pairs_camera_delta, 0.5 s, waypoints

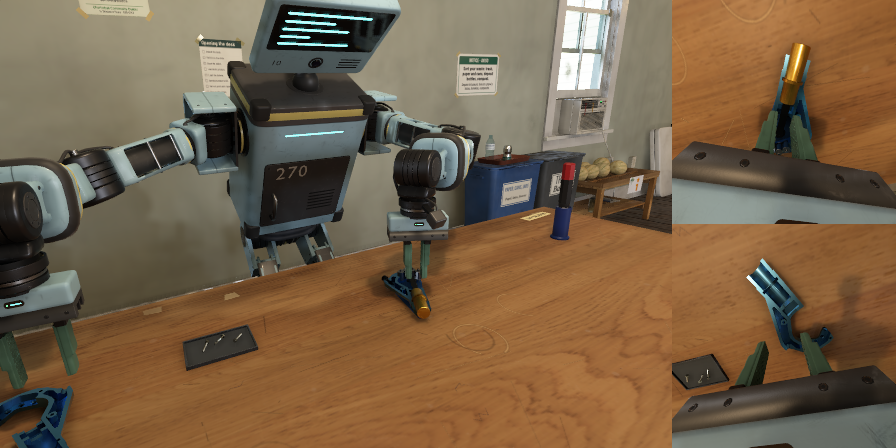R -374 188 490, 4 95 30, -92 16 -36, 46. L 161 95 766, 5 96 29, -100 4 4, 19. Base. Camera 1143, -5 -95 -29

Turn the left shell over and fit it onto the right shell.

R: position x=+0 y=+0 z=+0 | L: position x=-1 y=-11 z=-4 | base forward=+0 left=+0 turn_left=+0.0
